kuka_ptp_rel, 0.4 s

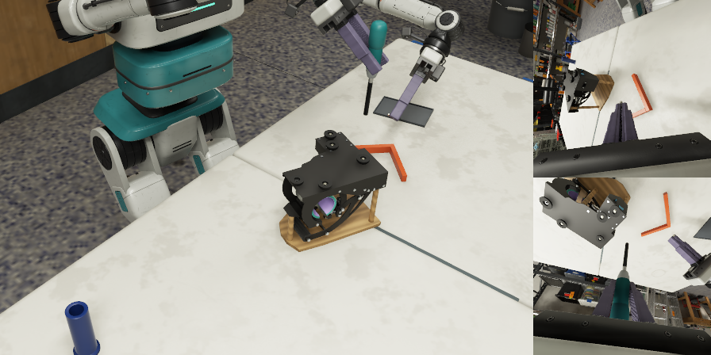R joints 114 -10 -92 81 -109 73 -104, 516 197 335, 66 26 -70, -37 93 0, 29. L joints 36 67 -33 74 119 -86 28, 465 360 115, 9 -74 -67, -49 55 -68, 2. Torso joints 331. Base. Camera 1258 -737 971, -59 51 -63, 64 77 2

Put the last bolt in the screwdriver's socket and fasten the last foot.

R: PTP_REL {A1 -0.03, A2 0.00, A3 -0.01, A4 -0.05, A5 0.01, A6 -0.03, A7 -0.05}
R: GRIP(0.2)
L: PTP_REL {A1 -1.72, A2 -1.03, A3 0.60, A4 1.44, A5 5.64, A6 3.50, A7 13.92}
L: GRIP(0.3)
